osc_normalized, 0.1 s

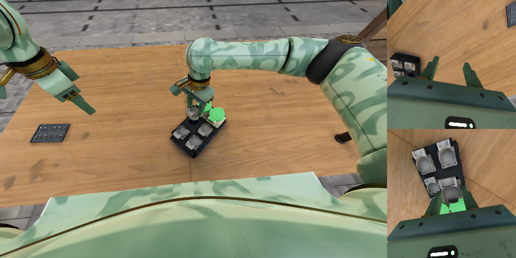R 443 -39 144, -9 8 -99, 74 67 -1, 46. L 411 301 256, 0 0 -100, 72 70 0, 59. Base. Camera 139 -5 567, 45 -4 -89, -9 -100 0

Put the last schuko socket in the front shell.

[0.006, 0.006, -0.057, 0.003, -0.002, 0.016, 0.35, 0.000, 0.000, 0.000, 0.000, 0.000, 0.000, -0.07, 0.000, 0.000, 0.000]
